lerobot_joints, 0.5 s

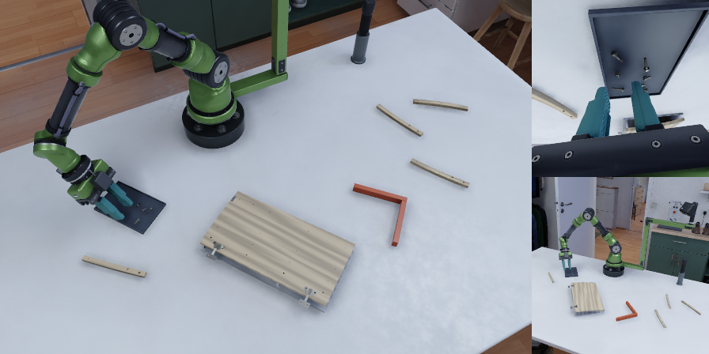R joints 60 35 -20 110 23 75 -173, 178 -309 40, 38 36 -85, -69 72 0, 30. Camera 854 -260 967, -53 26 -81, 45 90 0
{"j1.pos": 59.7, "j2.pos": 35.3, "j3.pos": -20.4, "j4.pos": 110.3, "j5.pos": 22.5, "j6.pos": 75.2, "j7.pos": -173.0, "grip.pos": 32}

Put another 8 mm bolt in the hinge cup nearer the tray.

{"j1.pos": 59.6, "j2.pos": 35.5, "j3.pos": -20.7, "j4.pos": 110.7, "j5.pos": 23.4, "j6.pos": 74.5, "j7.pos": -171.9, "grip.pos": 11}
